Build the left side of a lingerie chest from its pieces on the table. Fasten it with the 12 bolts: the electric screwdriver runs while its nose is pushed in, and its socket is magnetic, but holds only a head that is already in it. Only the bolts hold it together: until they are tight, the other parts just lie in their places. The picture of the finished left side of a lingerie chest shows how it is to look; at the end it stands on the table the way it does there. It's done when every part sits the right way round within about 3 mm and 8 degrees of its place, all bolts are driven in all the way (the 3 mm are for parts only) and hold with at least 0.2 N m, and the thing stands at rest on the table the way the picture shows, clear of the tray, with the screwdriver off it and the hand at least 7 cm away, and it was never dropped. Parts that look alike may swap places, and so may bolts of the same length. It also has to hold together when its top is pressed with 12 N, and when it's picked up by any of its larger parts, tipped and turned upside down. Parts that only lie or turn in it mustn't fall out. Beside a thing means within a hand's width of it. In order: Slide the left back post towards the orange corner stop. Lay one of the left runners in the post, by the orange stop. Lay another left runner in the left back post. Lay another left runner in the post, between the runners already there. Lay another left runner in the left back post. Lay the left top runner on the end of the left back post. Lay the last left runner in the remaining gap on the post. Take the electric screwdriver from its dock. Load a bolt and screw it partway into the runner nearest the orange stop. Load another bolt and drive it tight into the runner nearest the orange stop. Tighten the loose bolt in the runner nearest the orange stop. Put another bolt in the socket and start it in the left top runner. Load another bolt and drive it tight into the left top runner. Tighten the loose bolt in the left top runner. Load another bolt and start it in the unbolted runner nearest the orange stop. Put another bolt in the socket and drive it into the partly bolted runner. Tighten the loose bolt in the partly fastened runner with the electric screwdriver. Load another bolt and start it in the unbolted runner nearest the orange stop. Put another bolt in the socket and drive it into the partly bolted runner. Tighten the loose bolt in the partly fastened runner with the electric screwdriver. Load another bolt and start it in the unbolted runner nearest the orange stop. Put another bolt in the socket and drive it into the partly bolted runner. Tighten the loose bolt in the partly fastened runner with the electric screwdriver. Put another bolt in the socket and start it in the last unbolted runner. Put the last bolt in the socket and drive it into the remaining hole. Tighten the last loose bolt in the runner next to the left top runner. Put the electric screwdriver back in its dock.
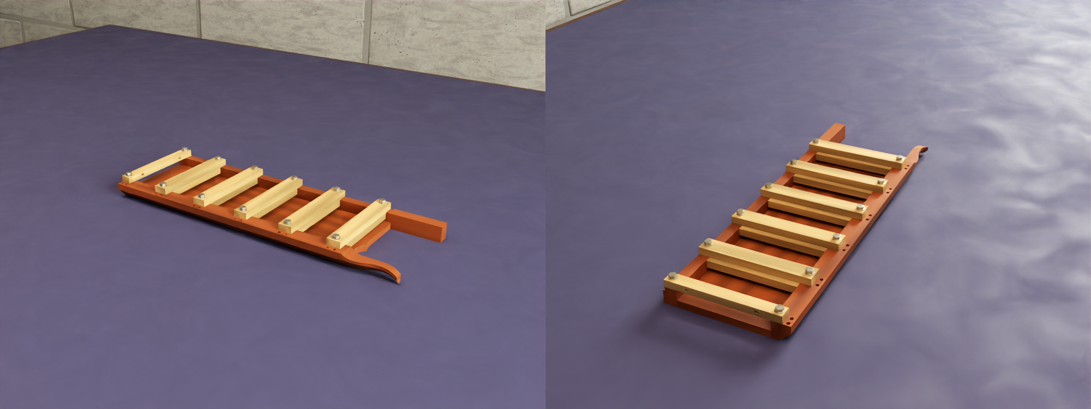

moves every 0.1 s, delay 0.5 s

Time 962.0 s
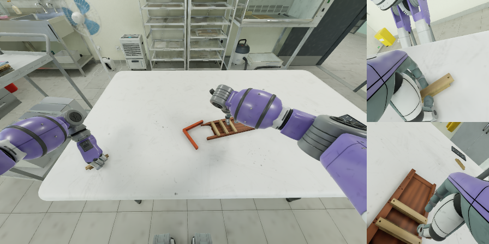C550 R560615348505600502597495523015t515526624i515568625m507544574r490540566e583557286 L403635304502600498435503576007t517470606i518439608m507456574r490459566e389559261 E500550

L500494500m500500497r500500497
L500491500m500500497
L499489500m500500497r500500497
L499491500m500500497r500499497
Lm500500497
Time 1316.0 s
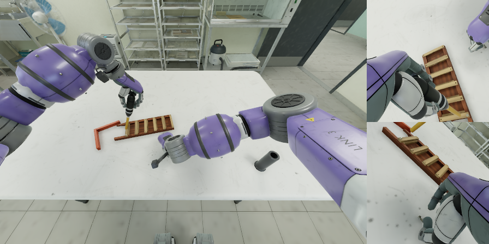C550 R480635317498600504454496589007t517532606i518563607m507543570r490541563e562556298 L445590347461592491420462454022t516475624i524437625m506439626r490457556e404552283 E500550

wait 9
R501502500 L505496498500500498500t501478494
R501506500 L514492494502500496500
R501509500499500499500 L524487489503500492500
R500509500 L531484485505500488500e493501493
R500508501 L535482484506500485500
R500507500 L534482485506501483500
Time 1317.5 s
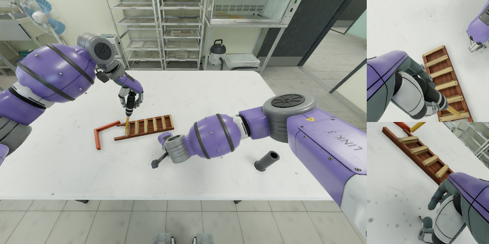C550 R480635317498600504454496589007t517532606i518563607m507543570r490541563e562557298 L445590347462592491420462454022t516475624i524437625m506439626r490457556e404552283 E500550

R500506500 L533483485506501482500
R500504500 L532484486507500482500
R500503500e498500500 L531485485507500483500
R500503500 L532485483507501482500
R500502500 L532484482506501483500
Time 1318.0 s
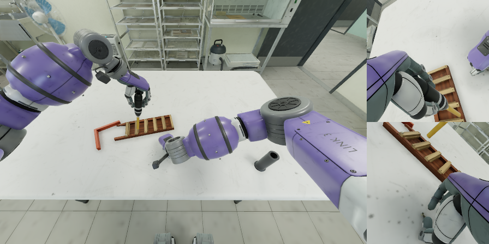C550 R480637319499600503453497588007t517532606i518563607m507543570r490541563e561557298 L459581342480598498415481451022t515475625i524437625m506439626r490457556e401552280 E500550

L532485482506501484500
R500501500 L531485484505501485500
L527488485504501488500
L522490488503500491500
L518491491502500493500
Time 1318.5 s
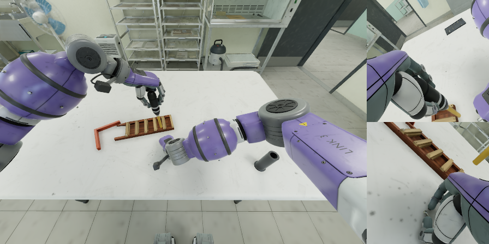C550 R480639319499600503453497588007t517532606i518563607m507543570r490541563e560557298 L475574336508599510413512452022t515475625i524438625m506439626r490457556e398557276 E500550

L512494494501500495500
L506497497
L501499499
hold
hold
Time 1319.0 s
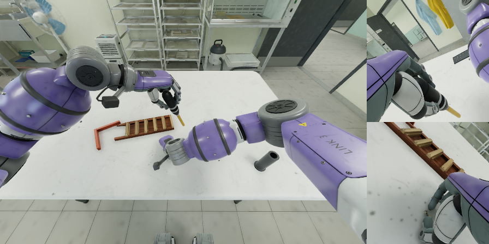C550 R480639319499600503453497588006t517532605i518563607m507543570r490541563e560558298 L492567327531593518419536455022t515475625i524438625m506439626r490457556e400563274 E500550

hold
hold
hold
hold
hold
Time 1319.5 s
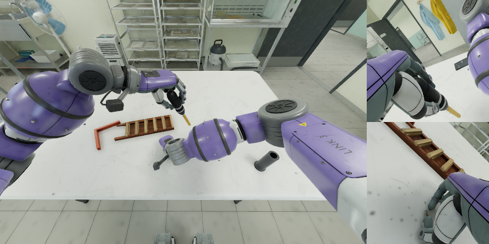C550 R480639319499600503453497588006t517532605i518563607m507543570r490541563e560557298 L494566326534592519420539455022t515475625i524438625m506439626r490457556e400564274 E500550

hold
Rt501503499i501497499m500500499r500500499
Rt501504499i501496499m500500497r500500497
Rt501504499
Rt500503499i500497499m500500497r500500497
Rt500503500m500500497r500501497
Ri500498500m500500497
Rt500502500i500498500m500500497r500501498
Rt500502500i500498500m500501498r500501498
R500499500t500502500i500497500 Lt501478494
R500497500t500502500m500501499r500501499
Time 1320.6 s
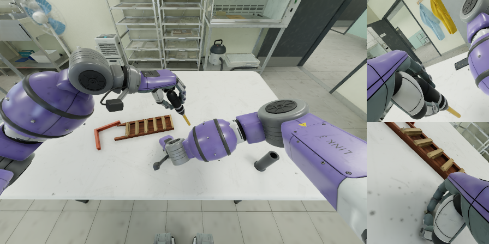C550 R480640319499600503453497588000t518537604i519558606m507544566r490541559e560558298 L494566326534592519420539455022t515475625i524438625m506439626r490457556e400564274 E500550

R500495500t500503500i500498500
R500493500t500503499i500498499
R500492500i500498499
R500501500t500502499i500497499
Ri500497500
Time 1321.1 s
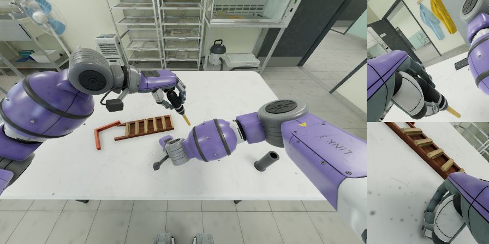C550 R480639319499600503453497588000t518539604i519555606m507544563r490542556e560558298 L494566326534592519420539455022t515475625i524438625m506439626r490457556e400564274 E500550

Rt500502500
Rt500503499
Ri500497499
hold
hold
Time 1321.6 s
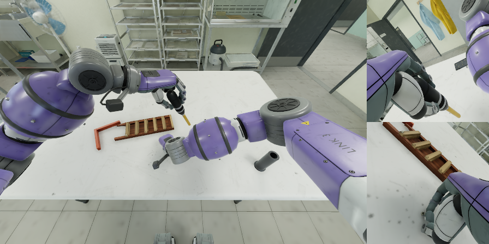C550 R480638319499600503453497588000t518541604i519553606m507545563r490543556e561557298 L494566326534592519420539455022t515475625i524438625m506439626r490457556e400564274 E500550

Rt501504499
hold
hold
hold
Ri501496499
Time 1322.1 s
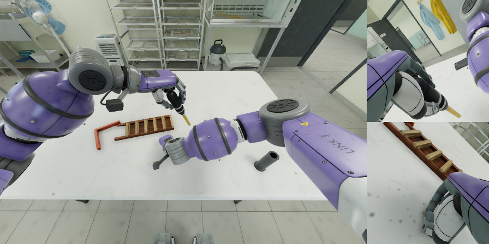C550 R480638319499600503453497588000t518541605i519553606m507545563r490543556e561557298 L494566326534592519420539455022t515475625i524438625m506439626r490457556e400564274 E500550

hold
Ri501496498
Rt500505498
Ri500496498
hold
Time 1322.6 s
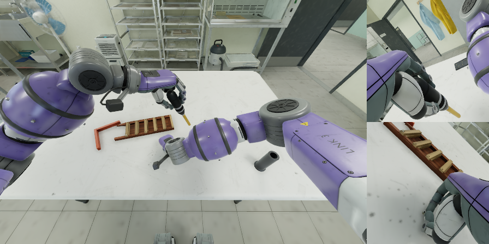C550 R480638319499600503453497588000t518542605i519553607m507545563r490543556e561557298 L494566326534592519420539455022t515475625i524438625m506439626r490457556e400564274 E500550

hold
Rt501505497
hold
hold
hold
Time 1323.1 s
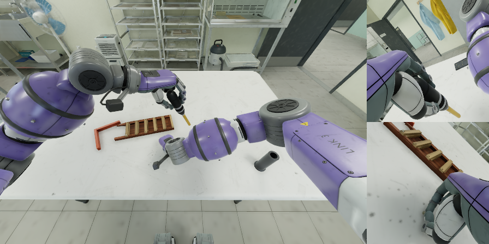C550 R480638319499600503453497588000t517542606i519553607m507545563r490543556e561557298 L494566326534592519420539455022t515475625i524438625m506439626r490457556e400564274 E500550

hold
Li497511496
R500498500t500502498i500498499m500500502r500500502
R500497500t500495500i499504500m500499507r500499505
R500496500t500491500i499508500m500499506r500497509
R500497500t500491501i499508500m499499508
Rr500499505
R500499500m500500505r500500502
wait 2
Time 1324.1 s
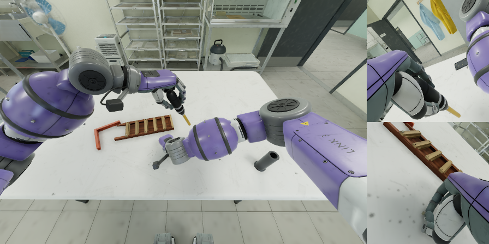C550 R480637319499600503453497588000t517540606i519555607m507544567r490542559e561557298 L494566326534592519420539455022t515475625i523438625m506439626r490457556e400564274 E500550

Lt501478494
hold
hold
Li499510497
hold
Lt500478494
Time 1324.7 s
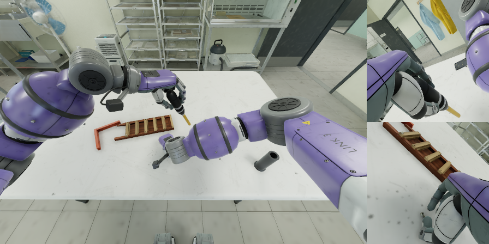C550 R480636319499600503453497588005t517532607i518562607m507543574r490540566e561556299 L494566326534592519420539455022t515475625i523438625m506439626r490457556e400564274 E500550

hold
hold
hold
Lt502478494
hold
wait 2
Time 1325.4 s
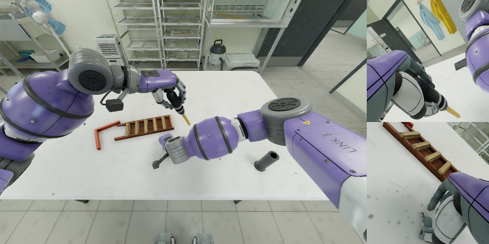C550 R480636319499600503453497588005t517532607i518562607m507543574r490540566e561556299 L494566326534592519420539455022t514475625i523438625m506439626r490457556e400564274 E500550

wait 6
Lt503478494
hold
hold
hold
R500497500500503500500
R499492499500507500500
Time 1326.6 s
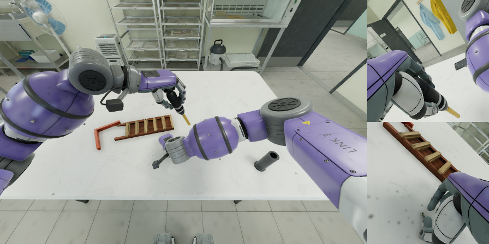C550 R480636319499600503453497588005t517532607i518562607m507543574r490540566e561556299 L494566326534592519420539455022t514475625i523438625m506439626r490457556e400564274 E500550

R498489498500512500500
R498488499500515500500e491500501
R499490500500515500500
R499492500501514500500 Lt501478494
R500500499501511500500
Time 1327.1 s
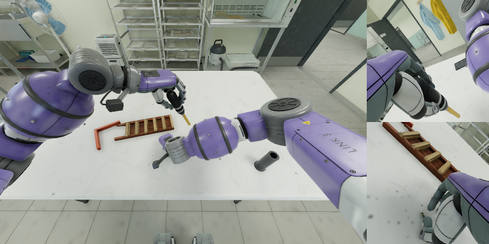C550 R480636319499600503456497590005t517532607i518562607m507543574r490540566e561556299 L494566326534592519420539455022t515475625i523438625m506439626r490457556e400564274 E500550

R500506500500507500500
R500507501500503500500
hold
R500501500
hold
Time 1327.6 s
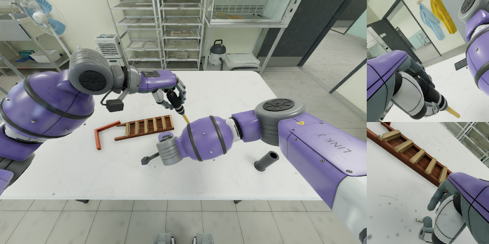C550 R479631319499600503477497597005t517532607i518562607m507543574r490540566e557558299 L494566326534592519420539455022t515475625i523438625m506439626r490457556e400564274 E500550

hold
hold
hold
hold
hold
hold
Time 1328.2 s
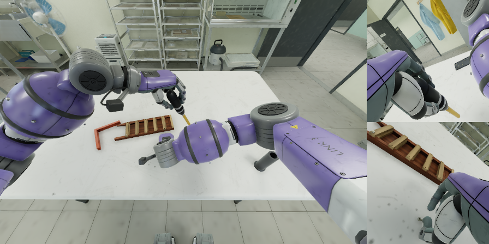C550 R479633319499600504483496599005t517532607i518562607m507543574r490540566e556560298 L494566326534592519420539455022t515475625i523438625m506439626r490457556e400564274 E500550

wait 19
R500503500 L504500500
R500507500 L510500501
R501510500 L512500502
R501510500e497502500 L510500501501500500500
R501509500
R500507500500500499500 L502500500
R500506500 L500499500
R500505499
R500504499
R500503499
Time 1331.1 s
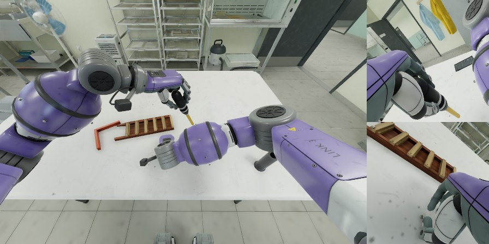C550 R480636319499600504483496599005t517532607i518562607m507543574r490540566e555561297 L498566327534592519420539455022t515475625i523438625m506439626r490457556e403565276 E500550

hold
Rt501500501
Ri500499501
hold
hold
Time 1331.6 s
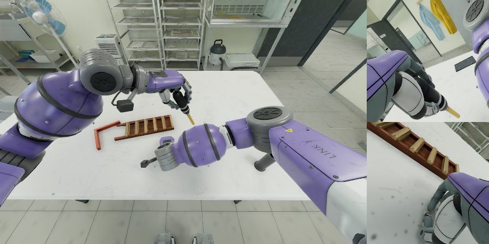C550 R480639319500600504483496599005t517533606i518562607m507543574r490540566e554562297 L499566327534592519420539455022t515475625i523438625m506439626r490457556e404565276 E500550

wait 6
Rt500504500i500495500
hold
hold
Ri500496500
Rt500501501i500496501
Rt500501501i500496501
Rt500502501i500497501
Rt500503500
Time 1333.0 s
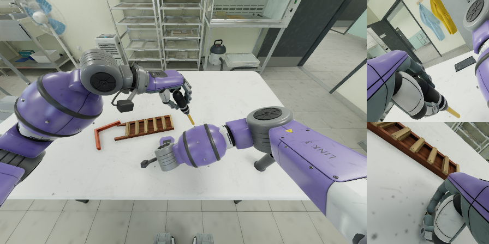C550 R480639319500600504483496599000t517536606i519557607m507543574r490540566e554563297 L499566327534592519420539455022t515475625i523438625m506439626r490457556e404565276 E500550

R500502500t500504500i500498500
R500500500t500500499i500499499
R501497500t501502498i501496498m500500498r500500498
R501494500t501503497i501495497m500500497r500500497
R500491500t501505498i501495497m500500497
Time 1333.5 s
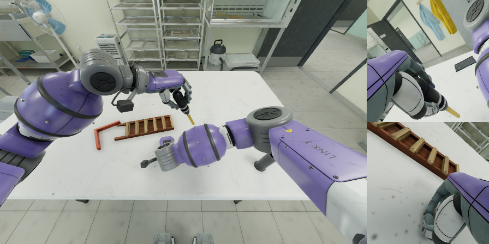C550 R480639319500600504483496599000t517538606i519552608m507543574r490540566e554562297 L499566327534592519420539455022t515475625i523438625m506439626r490457556e404565277 E500550

R500490501m500500497r500500497
R500492501m500500497r500500497
Ri501495497m500500497
R500499500m500500497r500500497
Rm500500497
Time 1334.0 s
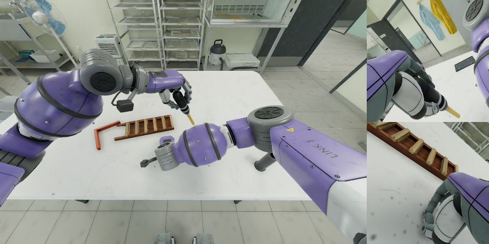C550 R480637319500600504483496599000t518538606i519551607m507543572r490540563e555561297 L499566327534592519420539455022t515475625i523438625m506439626r490457556e404565276 E500550

Rm500500497r500501497
Rt501504498m500500497
Rt501503499i501496498m500500497
Rt500502499i500497498m500501498r500502499
Rm500501500r500501500
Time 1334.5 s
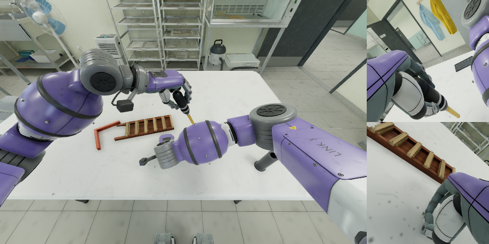C550 R480635319500600504483496599000t517539606i519551608m507544567r490540559e555560298 L499566327534592519420539455022t515475625i523438625m506439626r490457556e404565276 E500550

Rt500501499m500500502r500501502
Ri500498499m499500503r500499503
Rm499500503
Rt500501500m500500503r500499502
hold
